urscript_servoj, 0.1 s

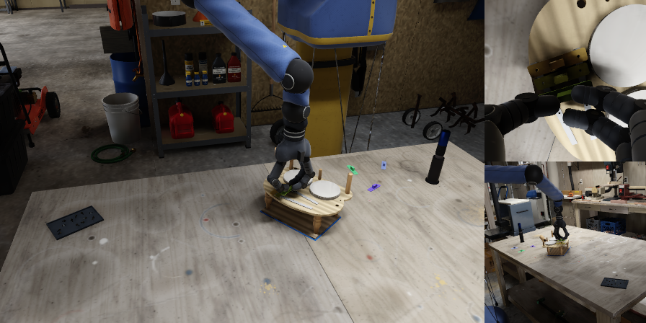R joints 84 56 -111 93 -64 -5 24, 732 -468 115, 0 0 -100, -23 97 0, 7, tips 0 -17 159, 15 16 160, -15 8 159. Torso joints 874. Base. Camera 1686 -843 793, -84 20 -50, 23 97 0
servoj([1.4609, 0.9729, -1.9391, 1.6183, -1.1135, -0.0906, 0.4107])
rq_move(243)
set_thumb([0.000, -0.017, 0.159])
set_index([0.015, 0.016, 0.160])
set_middle([-0.015, 0.008, 0.159])
set_torso([0.874])
set_base([0.000, 0.000, 0.0000])

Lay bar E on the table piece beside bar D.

servoj([1.4538, 0.9701, -1.9390, 1.6159, -1.1075, -0.0945, 0.4107])
rq_move(255)
set_thumb([0.000, -0.015, 0.158])
set_index([0.015, 0.012, 0.159])
